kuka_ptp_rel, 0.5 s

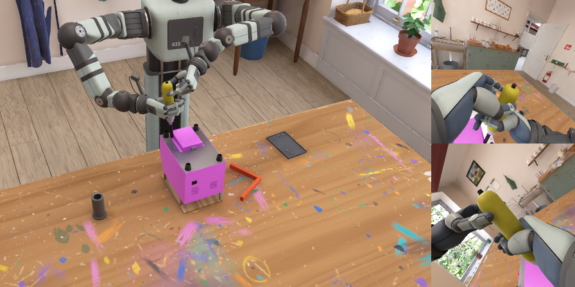R joints 119 51 16 107 -58 -5 9, 527 -146 333, 1 99 12, 100 -1 0, 0, tips 12 46 97, 18 39 104, 4 34 101, -9 35 100. L joints 107 13 86 95 28 21 12, 527 -193 384, -2 -91 -42, -100 2 0, 16, tips 13 -20 104, 12 -60 105, 6 -38 52, -8 -36 47. Torso joints 725. Base. Camera 1753 -579 1218, -71 32 -63, 37 93 7

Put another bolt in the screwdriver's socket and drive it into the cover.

R: PTP_REL {A1 -0.58, A2 -0.15, A3 0.19, A4 -0.26, A5 -0.24, A6 0.04, A7 -0.13}
R: GRIP(0.4)
L: PTP_REL {A1 -0.28, A2 0.01, A3 -0.25, A4 0.02, A5 -0.38, A6 0.15, A7 -0.26}
L: GRIP(0.9)
